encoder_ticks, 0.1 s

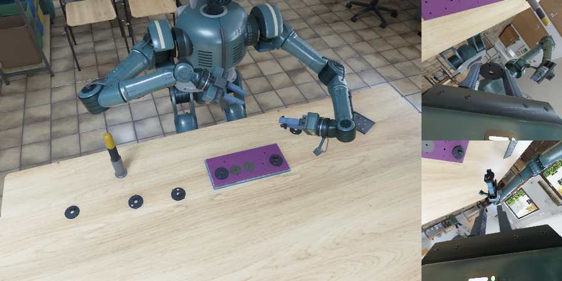R joints 81 54 -66 138 -105 44 56, 372 -13 329, 38 82 -43, -70 55 45, 24. L joints 65 39 -65 70 141 -108 -149, 416 151 202, -69 -66 -30, 23 -59 78, 50. Torso joints 345. Base. Camera 1074 -352 1031, -61 20 -77, 31 95 1
2972,2664,1294,3621,849,2551,2686,24,2790,2488,1309,2850,3655,814,358,50,345,0,0,2048

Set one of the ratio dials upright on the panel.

2969,2662,1295,3623,838,2550,2697,24,2717,2423,1384,2847,3799,832,380,40,344,0,0,2048
